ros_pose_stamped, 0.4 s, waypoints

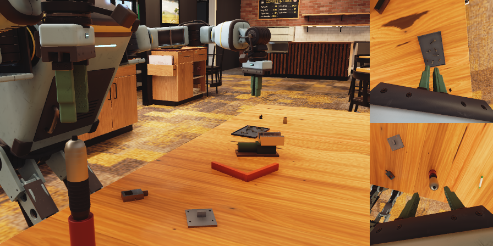R 519 -449 261, 0 -1 -100, 49 -87 1, 62. L 504 482 152, 0 0 -100, -87 50 -1, 10. Base. Camera 917 -841 369, -46 85 -24, 88 48 -1
right_pose: {position: {x: 0.5191, y: -0.4492, z: 0.2613}, orientation: {x: 0.967, y: 0.256, z: 0.000, w: 0.004}}
right_gripper: {position: 0.0618}
left_pose: {position: {x: 0.5044, y: 0.4823, z: 0.1518}, orientation: {x: -0.501, y: 0.865, z: -0.002, w: 0.001}}
left_gripper: {position: 0.0096}
base: {forward: 0.0000, left: 0.0000, turn_left: 0.000}

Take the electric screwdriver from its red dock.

right_pose: {position: {x: 0.5216, y: -0.4589, z: 0.1618}, orientation: {x: 0.967, y: 0.256, z: 0.000, w: 0.004}}
left_gripper: {position: 0.0098}
base: {forward: 0.0000, left: 0.0002, turn_left: 0.000}
